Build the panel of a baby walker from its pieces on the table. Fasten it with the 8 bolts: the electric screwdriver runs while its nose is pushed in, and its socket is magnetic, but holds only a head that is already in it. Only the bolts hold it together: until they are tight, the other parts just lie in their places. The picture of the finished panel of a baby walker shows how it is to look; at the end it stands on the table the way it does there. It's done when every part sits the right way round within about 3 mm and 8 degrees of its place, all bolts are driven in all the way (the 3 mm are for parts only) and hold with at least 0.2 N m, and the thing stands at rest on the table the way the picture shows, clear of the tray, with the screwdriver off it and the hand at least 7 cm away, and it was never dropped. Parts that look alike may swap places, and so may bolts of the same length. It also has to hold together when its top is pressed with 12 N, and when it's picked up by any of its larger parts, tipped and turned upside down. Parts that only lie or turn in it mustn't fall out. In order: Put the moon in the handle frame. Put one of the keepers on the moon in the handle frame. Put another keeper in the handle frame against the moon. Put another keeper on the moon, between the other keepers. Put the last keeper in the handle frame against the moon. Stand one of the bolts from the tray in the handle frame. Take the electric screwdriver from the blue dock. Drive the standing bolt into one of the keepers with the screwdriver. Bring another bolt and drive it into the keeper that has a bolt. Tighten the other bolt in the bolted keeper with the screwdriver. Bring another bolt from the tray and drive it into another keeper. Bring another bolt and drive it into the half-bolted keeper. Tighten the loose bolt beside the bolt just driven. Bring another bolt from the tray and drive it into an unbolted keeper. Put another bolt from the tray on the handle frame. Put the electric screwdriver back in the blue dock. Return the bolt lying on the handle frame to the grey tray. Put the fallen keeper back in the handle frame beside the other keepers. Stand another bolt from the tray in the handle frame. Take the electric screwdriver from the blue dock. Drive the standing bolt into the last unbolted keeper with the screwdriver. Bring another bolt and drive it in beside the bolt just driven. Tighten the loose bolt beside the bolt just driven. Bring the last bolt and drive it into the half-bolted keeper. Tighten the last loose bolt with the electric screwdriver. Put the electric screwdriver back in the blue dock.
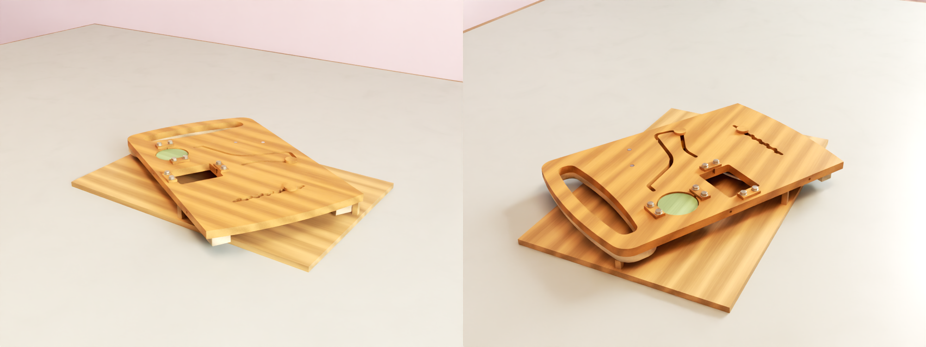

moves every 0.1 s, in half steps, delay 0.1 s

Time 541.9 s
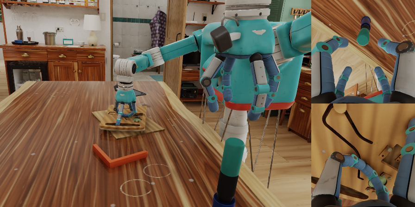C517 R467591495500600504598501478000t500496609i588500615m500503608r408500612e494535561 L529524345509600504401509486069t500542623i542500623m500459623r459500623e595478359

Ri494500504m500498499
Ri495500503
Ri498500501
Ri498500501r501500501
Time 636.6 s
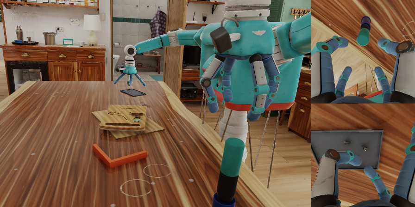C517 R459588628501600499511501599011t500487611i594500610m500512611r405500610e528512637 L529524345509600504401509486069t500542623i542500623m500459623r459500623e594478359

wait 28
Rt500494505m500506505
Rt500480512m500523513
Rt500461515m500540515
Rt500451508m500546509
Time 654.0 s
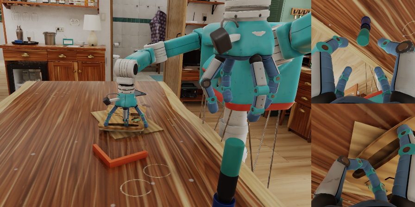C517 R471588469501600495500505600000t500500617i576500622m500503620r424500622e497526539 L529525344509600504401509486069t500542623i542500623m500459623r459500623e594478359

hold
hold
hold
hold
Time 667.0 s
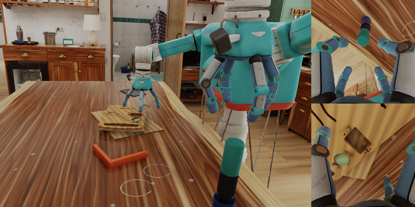C517 R484579502499600502600501500126t500428623i597500608m500572623r404500608e492531573 L528525345509600504401509486069t500542623i542500623m500459623r459500623e594478359

R523512507t500510503m500484504r504500504
R527516510t500505501i495500504m500492502r505500504
R524514509t500505501i495500504m500493501r505500504
R521512508t500500499i495500504m500499499r505500504
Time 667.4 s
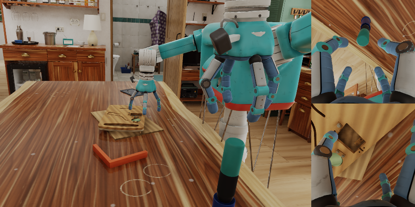C517 R489582504499600502600501500106t500438626i591500612m500558627r408500612e493534575 L529525345509600504401509486069t500542623i542500623m500459623r459500623e594478359

R515508506t500503500i494500504m500495500r505500504
R509502503t500504499i494500504m500495499r506500504
Rt500506499i494500504m500493499r506500504
Rt500506499i494500503m500493499r506500503
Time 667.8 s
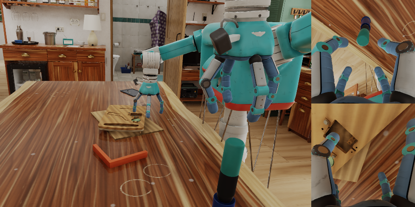C517 R492584505499600502600501500096t500442626i585500617m500552627r414500616e494535576 L528525345509600504401509486069t500542623i542500623m500459623r459500623e594478359

Rt500507499i494500503m500494498r506500503
Rt500507499m500493498r506500503
Rt500508499i495500502m500492498r505500503
Rt500500498i502500499m500505498r499500500
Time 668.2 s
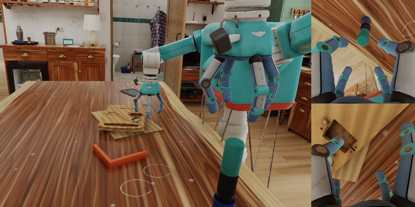C517 R492584505499600502600501500081t500450625i579500620m500544625r420500620e494535576 L528525345509600504401509486069t500542623i542500623m500459623r459500623e594478359

Rt500498499i515500491r485500491
Rr485500490
Ri513500491r487500490
Rm500502500r493500494
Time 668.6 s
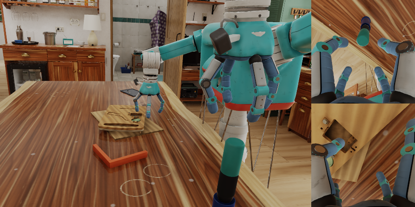C517 R492584505499600502600501500084t500451623i591500613m500548623r410500613e494535576 L528525345509600504401509486069t500542623i542500623m500459623r459500623e594478359

Ri504500496
hold
Ri502500498
Ri502500498
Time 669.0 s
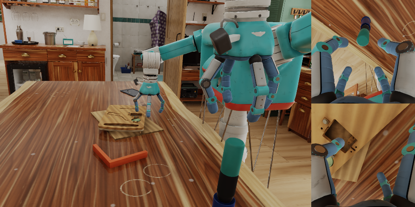C517 R492584505499600502600501500085t500451623i594500611m500550623r405500609e494535576 L528525345509600504401509486069t500542623i542500623m500459623r459500623e594478359

Ri502500498
hold
hold
Ri502500498
hold
Ri504500496
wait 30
R503498501
R503502501
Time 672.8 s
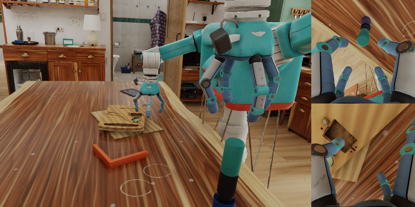C517 R492584505499600502600501500086t500450623i592500612m500550623r404500609e494535576 L528525345509600504401509486069t500542623i542500623m500459623r459500623e594478359

R502504499
R502506499
R502508499
R500510500
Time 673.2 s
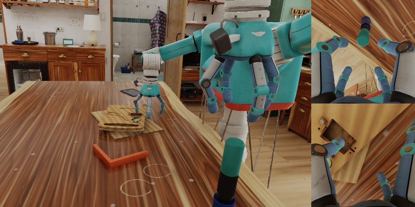C517 R492586505499600502600501500086t500450623i592500612m500550623r404500609e494536576 L528525345509600504401509486069t500542623i542500623m500459623r459500623e594478359

R500508500
R500508500
R500508500
R501508502
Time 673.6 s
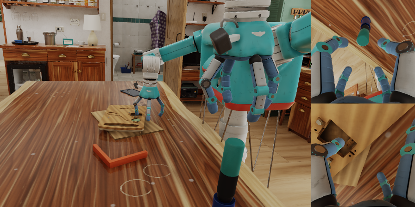C517 R492589504499600502600501500086t500450623i592500612m500550623r404500609e494537576 L528525345509600504401509486069t500542623i542500623m500459623r459500623e594478359

R501508502
R500508500
R502508499
R501508502
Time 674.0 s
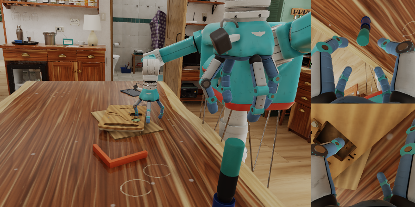C517 R492592505499600502600501500086t500450623i592500612m500550623r404500609e495539576 L528525345509600504401509486069t500542623i542500623m500459623r459500623e594478359

R501508502
R503506501
R508502499
R513498500
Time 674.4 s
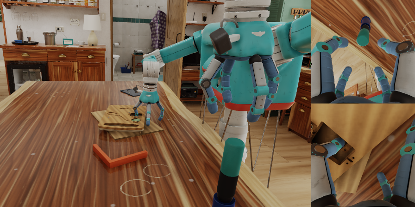C517 R492594505499600502600501500086t500450623i592500612m500550623r404500609e495539576 L528525345509600504401509486069t500542623i542500623m500459623r459500623e594478359

R513498500
R513498500
R513496500
hold
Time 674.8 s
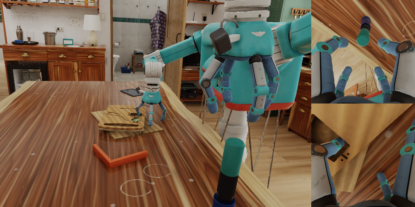C517 R494594505499600502600501500086t500450623i592500612m500550623r404500609e496540576 L528525345509600504401509486069t500542623i542500623m500459623r459500623e594478359

R504496501
hold
hold
hold
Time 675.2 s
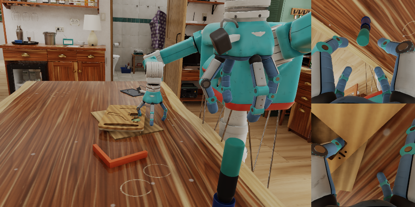C517 R495594505499600502600501500086t500450623i592500612m500550623r404500609e496540576 L528525345509600504401509486069t500542623i542500623m500459623r459500623e594478359

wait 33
R500496500
R496488501
R494478502
R494466502
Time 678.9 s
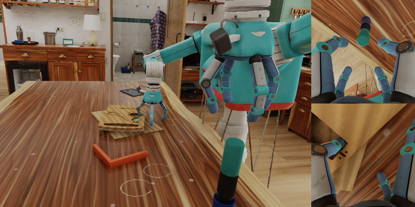C517 R494592505499600502600501500086t500450623i592500612m500550623r404500609e495539576 L528525345509600504401509486069t500542623i542500623m500459623r459500623e594478359

R494458500t500504500m500495500
R485460501
R481472500t500509498m500491497
R485484501t500511494m500489493
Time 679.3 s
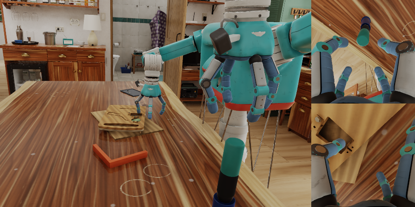C517 R492586505499600502600501500080t500453623i592500612m500547623r404500609e494536576 L529525345509600504401509486069t500542623i542500623m500459623r459500623e594478359

R496494499t500506498m500495501
R500498500t500506499i502500498m500491498r503500503
Rt500505499i499500501m500491497r505500504
Rt500503499i498500502m500493496r505500504
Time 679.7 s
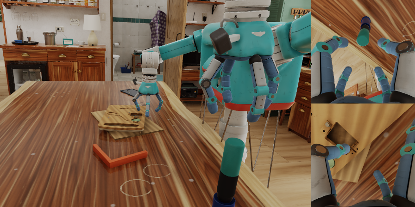C517 R490584505499600502600501500061t500463620i592500612m500537621r404500609e493535576 L529525345509600504401509486069t500542623i542500623m500459623r459500623e594478359

Rt500502499i498500502m500497498r505500504
R502498499t500501499i498500502m500499499r505500504
Rm500499498r506500504
Rt500501498i498500501m500499498r505500504
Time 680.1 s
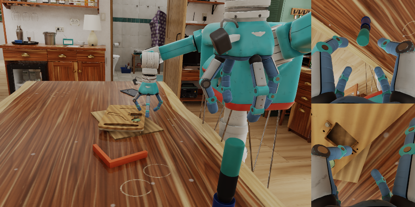C517 R490584505499600502600501500050t500467619i589500615m500530617r410500614e493535576 L528525345509600504401509486069t500542623i542500623m500459623r459500623e594478359

Rt500501498i499500501m500498498r504500503
Rt500502498i498500502m500499498r503500502
Rt500502498i497500502m500499498r499500499
Rt500502498i499500500m500499498
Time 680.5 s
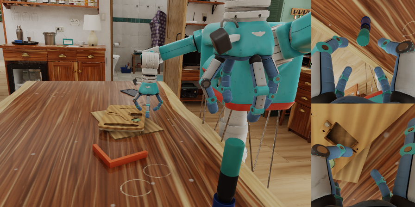C517 R491584505499600502600501500046t500468616i588500616m500528614r416500618e494535576 L528525345509600504401509486069t500542623i542500623m500459623r459500623e594478359

Rt500502496m500498497r500500499
Rt500498498i510500493m500505500r491500493
Rr490500492
hold
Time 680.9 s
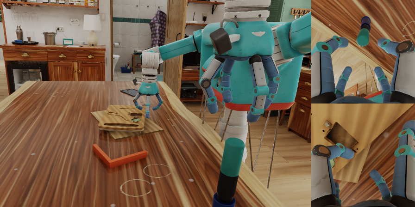C517 R491584505499600502600501500043t500470613i584500618m500527612r414500616e494535576 L528525345509600504401509486069t500542623i542500623m500459623r459500623e594478359

Rr494500496
Ri503500497
Ri503500497
Ri505500495
Ri507500494
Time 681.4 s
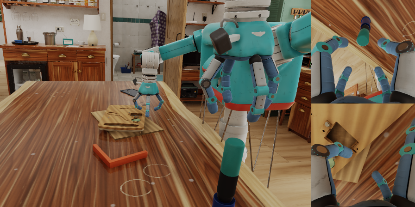C517 R491584505499600502600501500051t500468613i591500613m500532613r404500608e494535576 L528525345509600504401509486069t500542623i542500623m500459623r459500623e594478359

hold
Ri503500497
Ri501500499
hold
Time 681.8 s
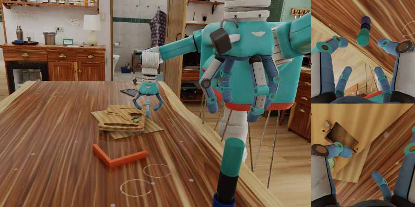C517 R491584505499600502600501500051t500468613i596500609m500532613r404500608e494535576 L528525345509600504401509486069t500542623i542500623m500459623r459500623e594478359

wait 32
R500500500
R500504500
R500508500
R502508499
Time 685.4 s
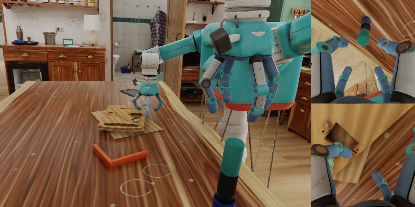C517 R490585505499600502600501500051t500468613i596500608m500532613r404500608e494535576 L528525345509600504401509486069t500542623i542500623m500459623r459500623e594478359

R502506499
R500506500
R500508500
R500510500
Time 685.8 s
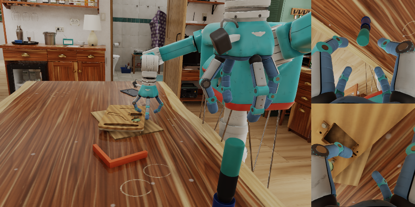C517 R490588505499600502600501500051t500468613i596500608m500532613r404500608e494536576 L529525345509600504401509486069t500542623i542500623m500459623r459500623e594478359

R501508502
R501508502
R501508502
R500508500
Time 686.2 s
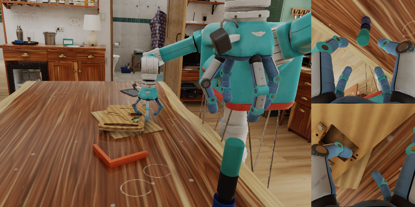C517 R490591505499600502600501500051t500468613i596500608m500532613r404500608e495538576 L528525345509600504401509486069t500542623i542500623m500459623r459500623e594478359

R500506500
R502506499
R502506499
R502508499
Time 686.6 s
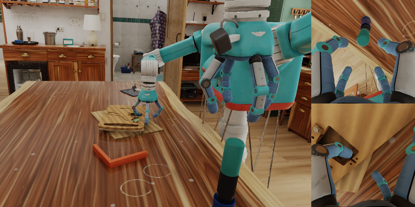C517 R490593505499600502600501500051t500468613i596500608m500532613r404500608e495539576 L528525345509600504401509486069t500542623i542500623m500459623r459500623e594478359

R503508501
R504508501
R504508501
R508504499
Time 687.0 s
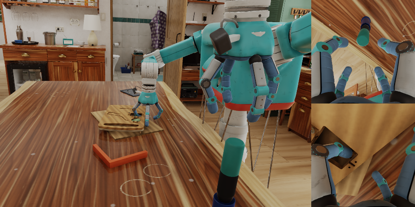C517 R490595505499600502600501500051t500468613i596500608m500532613r404500608e496540576 L528525345509600504401509486069t500542623i542500623m500459623r459500623e594478359

R511498501
R513496500
R510496499
R508498499
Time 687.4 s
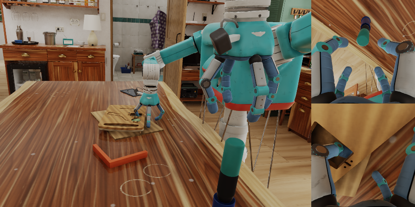C517 R493596505499600502600501500051t500468613i596500608m500532613r404500608e496541576 L529525345509600504401509486069t500542623i542500623m500459623r459500623e594478359

hold
hold
hold
hold
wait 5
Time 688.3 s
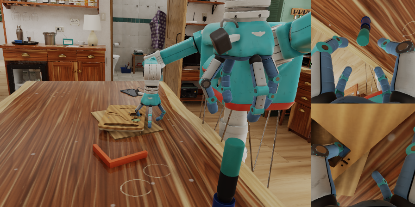C517 R493596505499600502600501500051t500468613i596500608m500532613r404500608e496541576 L528525345509600504401509486069t500542623i542500623m500459623r459500623e594478359

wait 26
R502496499
R504496499
hold
R506496500
R506496500
R506498500
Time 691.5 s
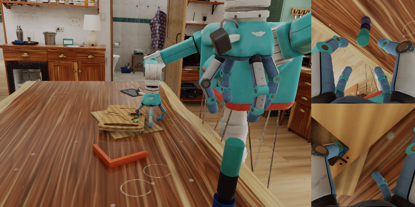C517 R494596505499600502600501500051t500467613i596500608m500532613r404500608e496541576 L528525345509600504401509486069t500542623i542500623m500459623r459500623e594478359

R506498500
hold
hold
hold
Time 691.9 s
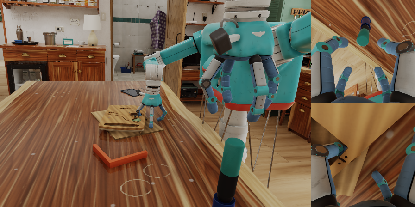C517 R495596505499600502600501500051t500468613i596500608m500532613r404500608e496541576 L528525345509600504401509486069t500542623i542500623m500459623r459500623e594478359

hold
hold
hold
hold
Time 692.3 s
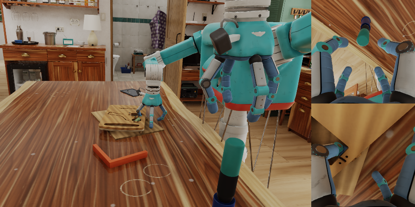C517 R495596505499600502600501500051t500468613i596500608m500532613r404500608e496541576 L529525345509600504401509486069t500542623i542500623m500459623r459500623e594478359

hold
hold
hold
hold
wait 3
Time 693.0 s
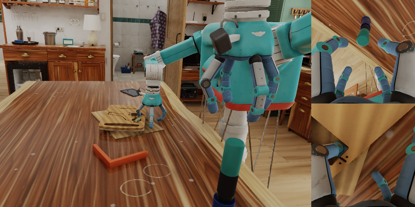C517 R495596505499600502600501500051t500468613i596500608m500532613r404500608e496541576 L528525345509600504401509486069t500542623i542500623m500459623r459500623e594478359

hold
hold
hold
hold
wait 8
